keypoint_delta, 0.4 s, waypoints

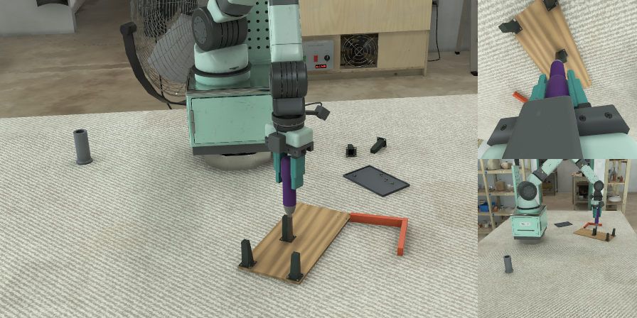R 78 675 1334, 0 100 0, -69 0 73, 35. Camera 840, -2 42 91, 100 4 0

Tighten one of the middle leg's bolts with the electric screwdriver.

R500503501493500507506500492
